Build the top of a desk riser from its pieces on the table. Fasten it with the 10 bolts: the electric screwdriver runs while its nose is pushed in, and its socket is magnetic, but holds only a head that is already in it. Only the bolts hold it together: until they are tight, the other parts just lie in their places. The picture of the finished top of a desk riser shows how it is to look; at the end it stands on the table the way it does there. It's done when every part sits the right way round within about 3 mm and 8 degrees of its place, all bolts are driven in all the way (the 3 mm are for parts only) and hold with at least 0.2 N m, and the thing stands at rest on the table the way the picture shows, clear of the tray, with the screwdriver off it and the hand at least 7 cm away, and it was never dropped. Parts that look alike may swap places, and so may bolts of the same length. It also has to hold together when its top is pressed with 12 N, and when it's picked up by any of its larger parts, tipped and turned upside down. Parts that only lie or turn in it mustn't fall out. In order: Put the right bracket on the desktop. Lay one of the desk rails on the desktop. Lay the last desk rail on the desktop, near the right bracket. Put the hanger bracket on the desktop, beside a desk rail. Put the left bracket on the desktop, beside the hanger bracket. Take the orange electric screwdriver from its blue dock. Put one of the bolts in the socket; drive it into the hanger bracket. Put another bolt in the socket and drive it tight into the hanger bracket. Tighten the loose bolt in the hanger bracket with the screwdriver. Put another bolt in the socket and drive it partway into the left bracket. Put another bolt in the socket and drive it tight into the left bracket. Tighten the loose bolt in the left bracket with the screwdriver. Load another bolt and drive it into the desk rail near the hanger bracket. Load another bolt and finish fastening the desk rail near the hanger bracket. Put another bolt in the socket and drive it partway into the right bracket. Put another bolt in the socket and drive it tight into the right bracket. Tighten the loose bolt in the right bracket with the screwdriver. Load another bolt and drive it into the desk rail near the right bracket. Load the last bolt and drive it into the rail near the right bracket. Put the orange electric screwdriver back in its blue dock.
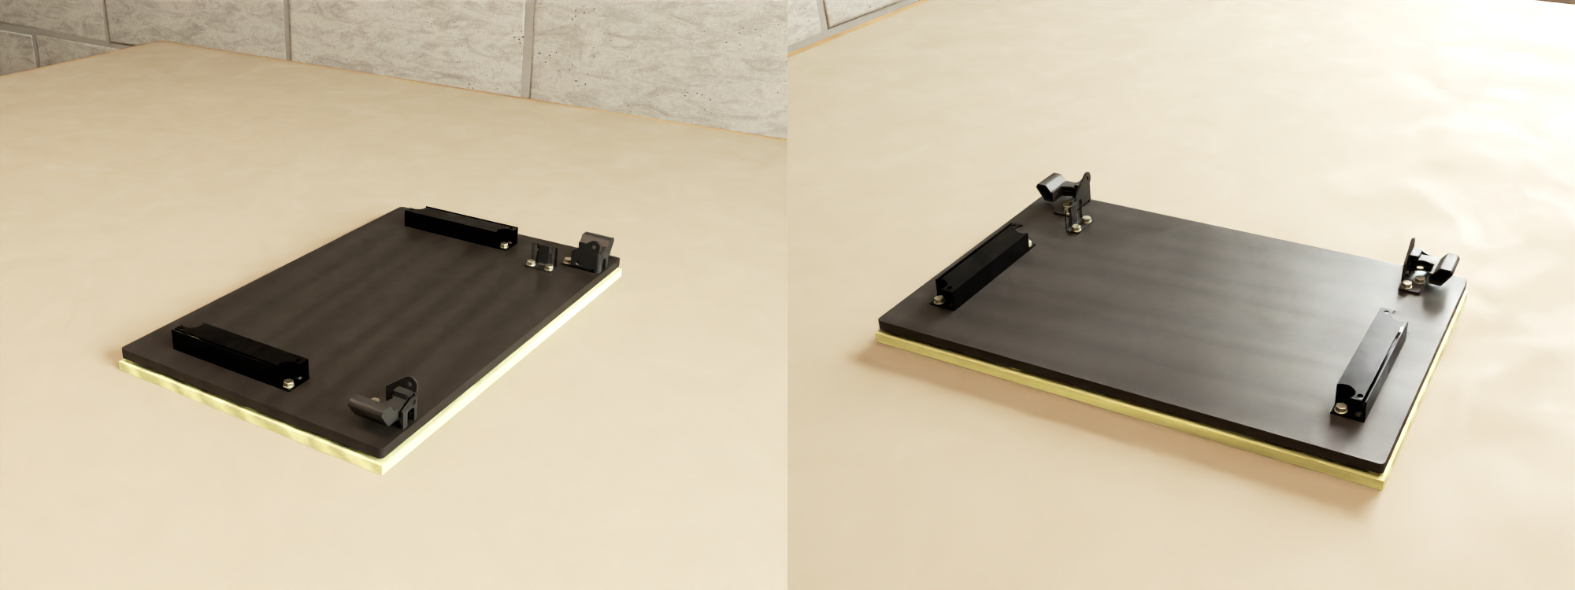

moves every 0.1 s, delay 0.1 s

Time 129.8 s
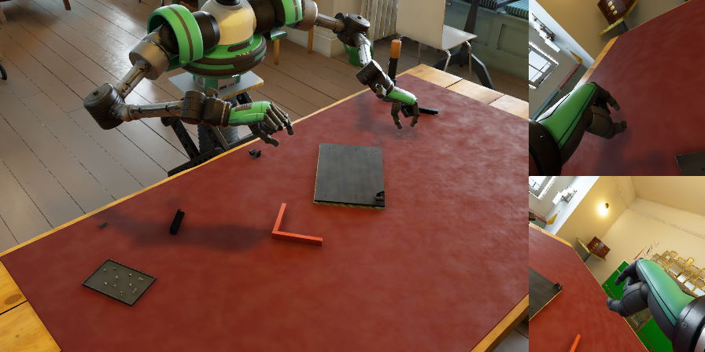C535 R514667533566574492575433501018t516524624i515570625m506544574r490541566l479539559e397671578 L620720642518598497402518497013t515473625i515434625m507457574r490460566l479461560e583673728

L513501532494481500500
L514501532494481500500
L514501532495481500500e498489514
L513501532495482500500
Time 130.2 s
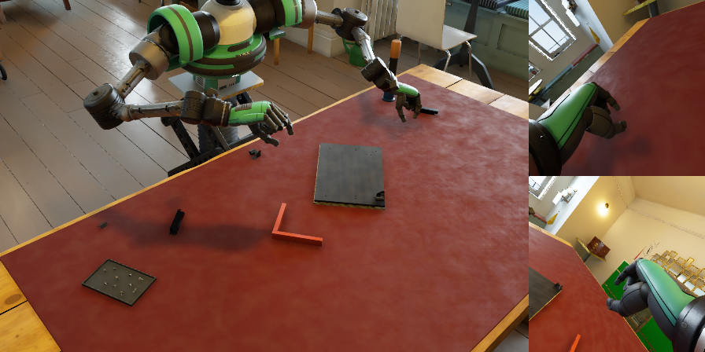C535 R514667533566574492575433501018t516524624i515570625m506544574r490541566l479539559e397671578 L626721655520598493407516468013t515473625i515434625m507457574r490460566l479461560e582670735

L513501532495482500500
L513502533495481500500
L513501532494481499500
L513501532494481500500
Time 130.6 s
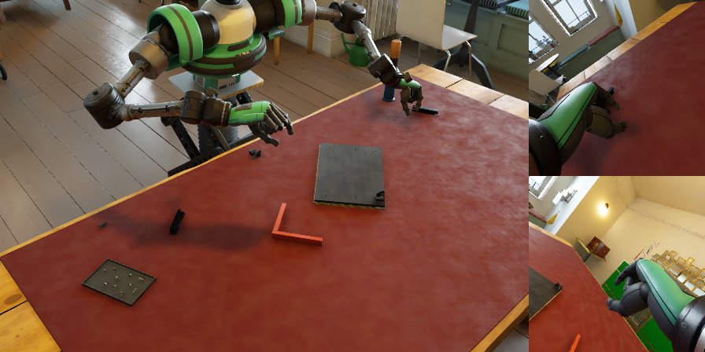C535 R514667533566574492575433501018t516524624i515570625m506544574r490541566l479539559e397671578 L631721669522597491419513443013t515473625i515434625m507457574r490460566l479461560e580666740

L513500531495482500500
L513500532495482500500
L513500532495481500500
L513501532494481500500
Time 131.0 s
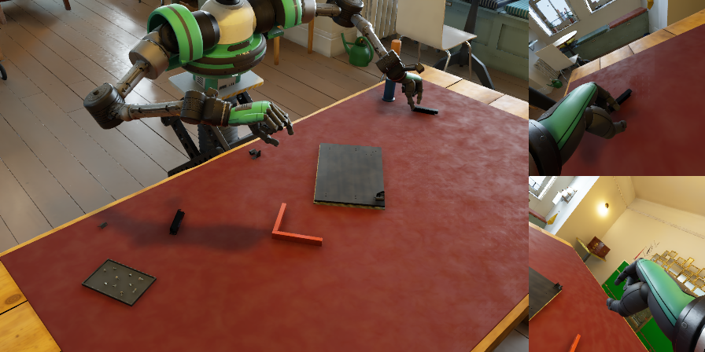C535 R514667533566574492575433501018t516524624i515570625m506544574r490541566l479539559e397671578 L637722682525596489437508423013t515473625i515434625m507457574r490460566l479461560e579661745

L512501530494482500500
L511500526495485500500
L509500521497488500500
L505500512498493500500
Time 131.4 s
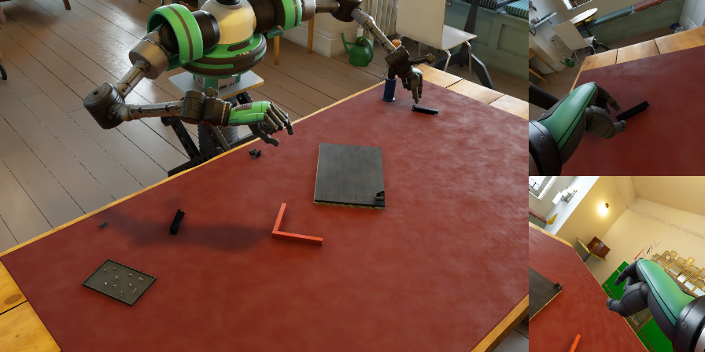C535 R514667533566574492575433501018t516524624i515570625m506544574r490541566l479539559e397671578 L642722695528595488459501409013t515473625i515434625m507457574r490460566l479461560e578657749

hold
hold
hold
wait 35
L500499500501499500500
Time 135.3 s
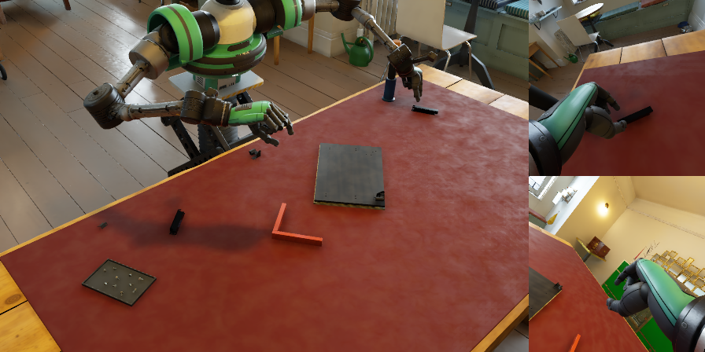C535 R514667533566574492575434501018t516524624i515570625m506544574r490541566l479539559e397671578 L642722696528595488461500408013t515473625i515434625m507457574r490460566l479461560e577656749

hold
L499499499501500500500
hold
hold
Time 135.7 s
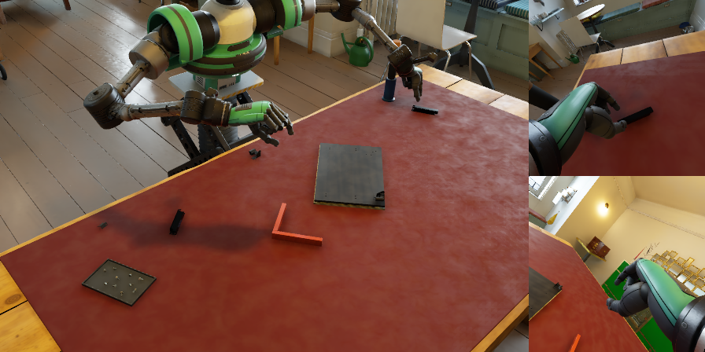C535 R514667533566574492575434501018t516524624i515570625m506544574r490541566l479539559e397671578 L642722696529595489461501408013t515473625i515434625m507457574r490460566l479461560e578657749

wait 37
L501500501499500500500
L501500501498500500500
L500499501
hold
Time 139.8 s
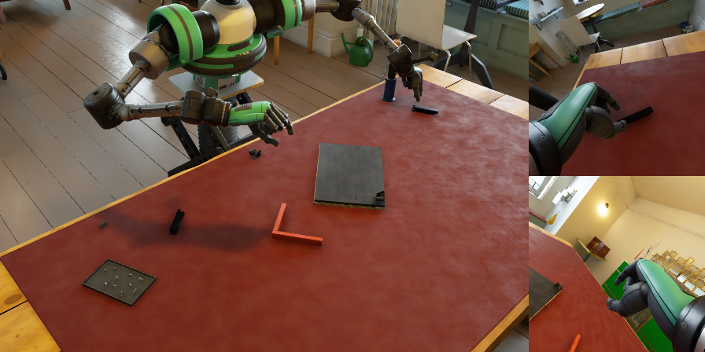C535 R514667533566574492575434501018t516524624i515570625m506544574r490541566l479539559e397671578 L643722696528595488461500408013t515473625i515434625m507457574r490460566l479461560e577657749

hold
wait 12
L500500500
L501507500
L502515500
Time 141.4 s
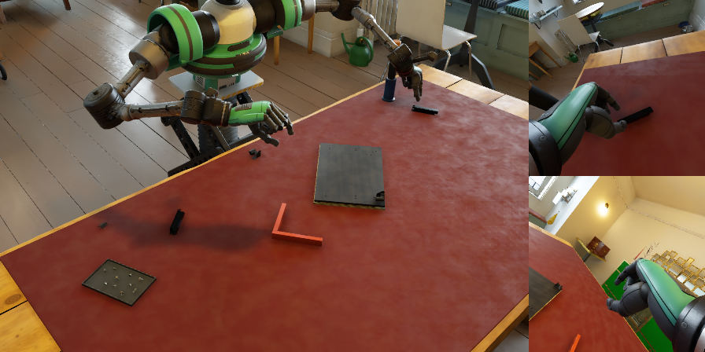C535 R514667533566574492575434501018t516524624i515570625m506544574r490541566l479539559e397671578 L643722696529595488461500408013t515473625i515434625m507457574r490460566l479461560e577656749

L503521499
L504523499
L503520499
L501514499
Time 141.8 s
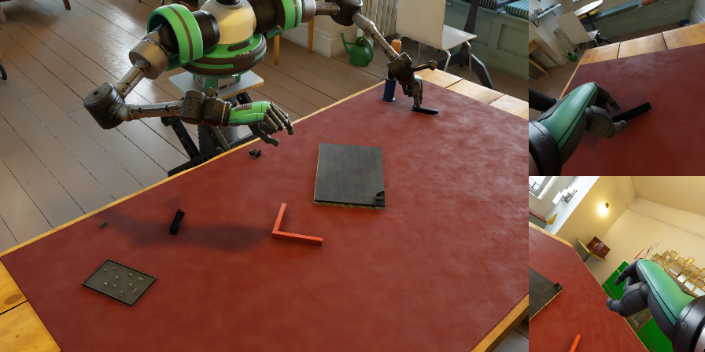C535 R514667533566574492575434501018t516524624i515570625m506544574r490541566l479539559e397671578 L644731695528595488461500408013t515473625i515434625m507457574r490460566l479461560e578660747

L501507500
L500503500
hold
hold
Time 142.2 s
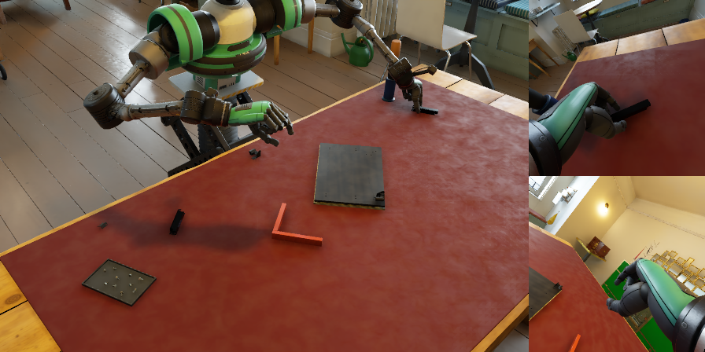C535 R514667533566574492575434501018t516524624i515570625m506544574r490541566l479539559e397671578 L644734695528595488461500408013t515473625i515434625m507457574r490460566l479461560e578662746

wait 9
Lt500498500
Lt500494500i500504500
hold
Lt500494500i500504500
Lt499495500i500505500
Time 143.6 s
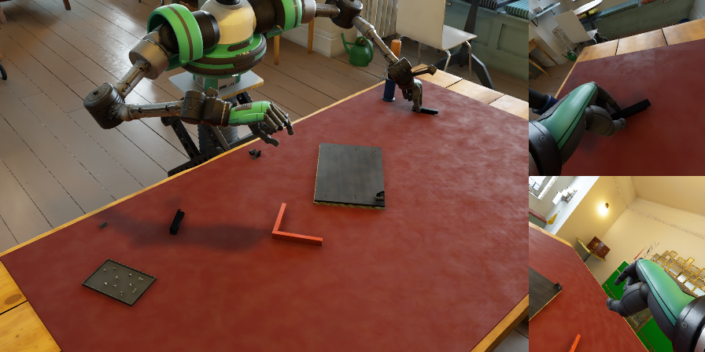C535 R514667533566574492575434501018t516524624i515570625m506544574r490541566l479539559e397671578 L644734695528595488461500408006t515468625i515437625m507457574r490460566l479461560e578662746

Lt499495499
Lt500494499i501505500
Lt501496499i501503499r500500499
Lt501492497i501507497m500500497r500500497l500500498
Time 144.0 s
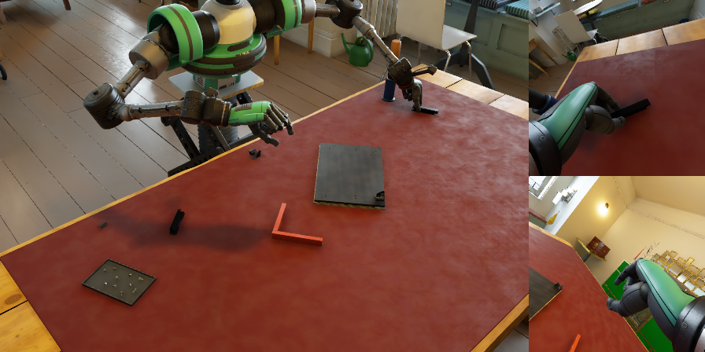C535 R514667533566574492575434501018t516524624i515570625m506544574r490541566l479539559e397671578 L644734695529595488461500408001t515464625i516439626m507457574r490460566l479461560e578662746

hold
Lt501492498i501508498m500500497r500500497l501500497
Lm500500497r500500497
Lm500500497r500500497l500500498
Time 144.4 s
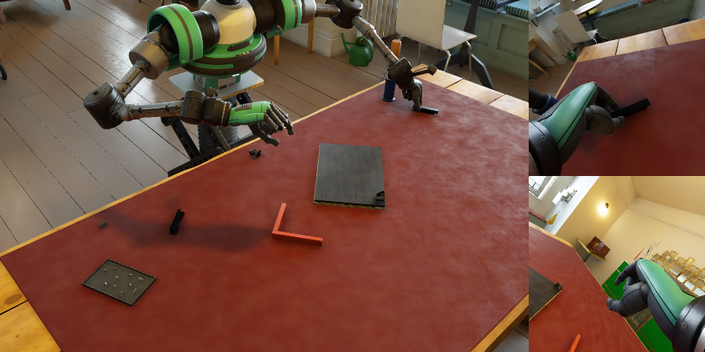C535 R514667533566574492575434501018t516524624i515570625m506544574r490541566l479539559e397671578 L644734695528595488461500408000t515464624i516440625m507457571r490460563l479461557e578662746

L500494500m500500497r500500497l500500498
L500487500m500500497r500500497l500500498
L500483500m500500497r500499498l500499498
L500484500l500499498
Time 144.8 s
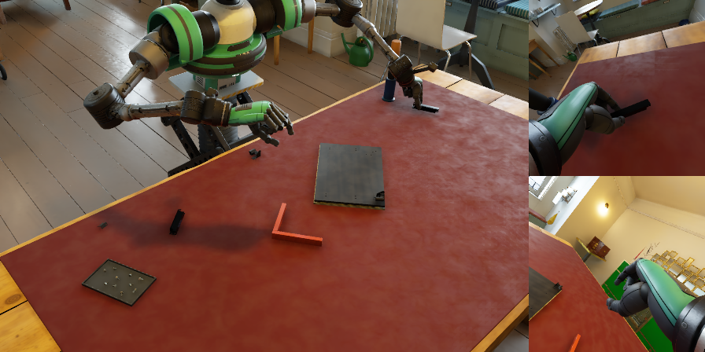C535 R514667533566574492575434501018t516524624i515570625m506544574r490541566l479539559e397671578 L644730695529595488461500408000t515464625i516440626m507456567r490460559l479461554e578661747

L500488501m500499498r499499499
Lr499499499l500499499
hold
Lr500499499
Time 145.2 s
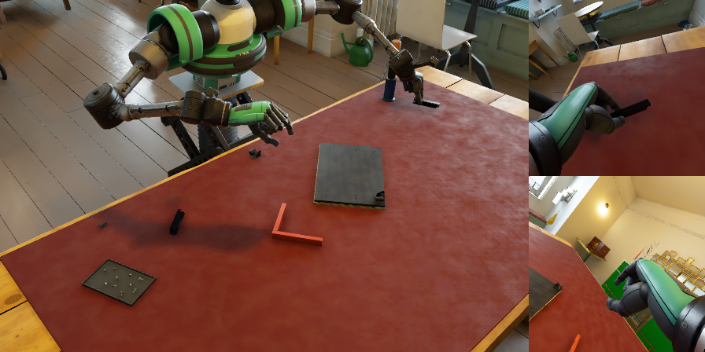C535 R514667533566574492575434501018t516524624i515570625m506544574r490541566l479539559e397671578 L644727695528595488461500408001t515464625i516440626m507455565r490459558l479459553e578659748

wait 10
R501499501 L499499498
R506499506500498500500 L496495494498501501500
R513498513499495500500 L491490487495502501500
R522497521498491501500 L485484479492503502500
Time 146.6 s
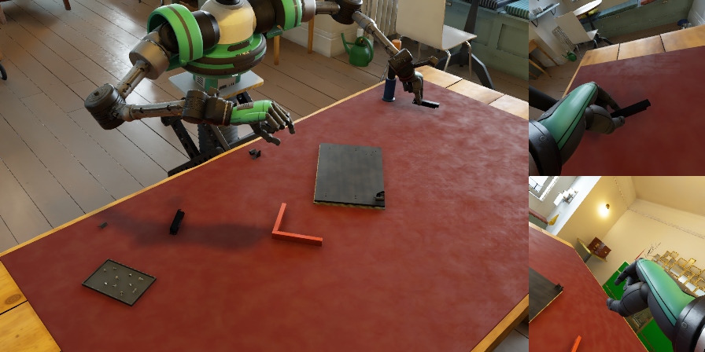C535 R516667534566574493575434502018t516524624i515570625m506544574r490541566l479539559e398671577 L643725694528595486460498408001t515464625i516440626m507455565r490458557l479459552e578659748

R528496528497488501500 L480480473490503504500
R532495532497487501500 L478476469489504505500
R534495534497486501500e532505489 L477475466488505505500
R536494535497486501500 L477474465488505504500
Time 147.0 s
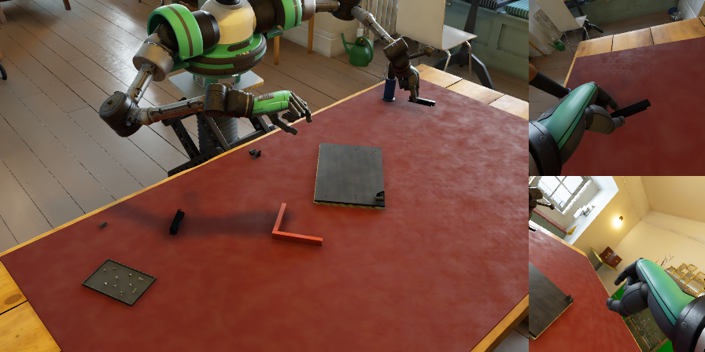C535 R528665546566575501574435517018t516524624i515570625m506544574r490541566l479539559e408675574 L635717681522593471456483412001t515464625i516440626m507455565r490458557l479459552e578656749

R536495535496486501500 L477475465488504504500
R536496535496486501500 L476475465487504505500e502497496
R536497535497486502500 L475476465487505505500
R536497535497486501500 L475477465487505505500
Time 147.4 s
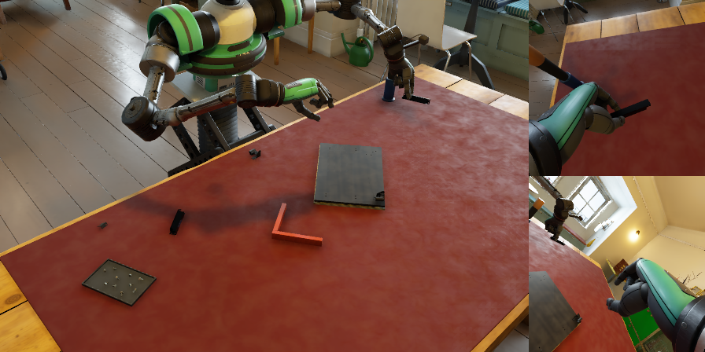C535 R543663561563577511570438536018t516524624i515570625m506544574r490541566l479539559e424676571 L624706666514587453453465419001t515464625i516440626m507455565r490458557l479459552e578656748

R536500535497487501500 L475479464487505505500
R536500534497487501500 L475479463487505505500
R536501533497487501500 L475478463487505505500
R536502534497487501500e543493504 L475479463487505505500
